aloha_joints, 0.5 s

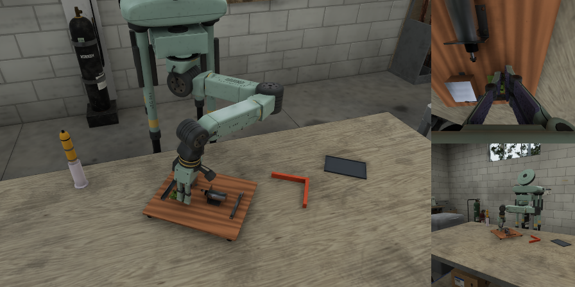R joints -47 92 85 112 80 88 -116, 662 -105 51, -7 -14 -99, 77 -63 4, 6. Torso joints 593. Base. Camera 1392 -207 779, -78 22 -58, 28 96 -1
[-0.824, 1.600, 1.481, 1.958, 1.391, 1.544, -2.024, 0.05, 0.593, 0.000, 0.000, 0.000]

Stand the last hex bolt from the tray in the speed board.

[-0.829, 1.594, 1.490, 1.964, 1.400, 1.537, -2.023, 0.00, 0.593, 0.000, 0.000, 0.000]
